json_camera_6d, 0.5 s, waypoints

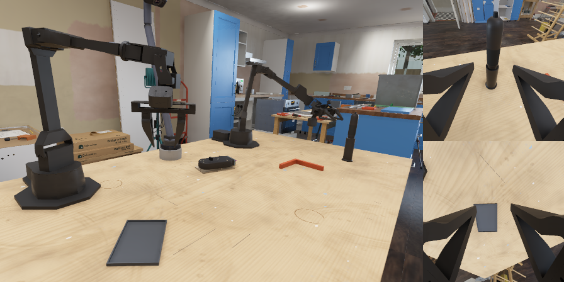R -119 5 616, -5 97 23, 99 2 12, 49. L 625 -107 1218, 42 57 -70, -88 7 -47, 56. Camera 337, 4 -97 -23
{"right": {"position": [-0.119, 0.005, 0.616], "rotation": [-0.108, -0.232, 0.967, 0.993, 0.022, 0.116], "gripper": 0.049}, "left": {"position": [0.625, -0.107, 1.218], "rotation": [0.218, -0.816, -0.536, -0.882, 0.070, -0.465], "gripper": 0.056}}

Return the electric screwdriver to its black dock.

{"done": true}
